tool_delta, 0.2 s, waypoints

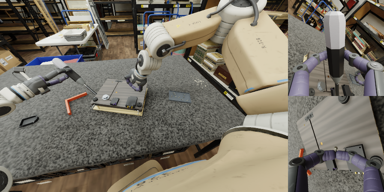R -69 353 415, -37 84 39, 73 53 -44, 0, tips 0 -7 129, 0 6 130. L -356 249 395, 49 5 87, 61 -73 -30, 25, tips 0 21 145, 0 -21 146. Base. Head -29 46. Camera 1255, 0 72 70, 100 0 0

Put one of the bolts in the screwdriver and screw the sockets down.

R445471511512497427500t500501499i500498498 L502500500501501501486t500471485i500544474
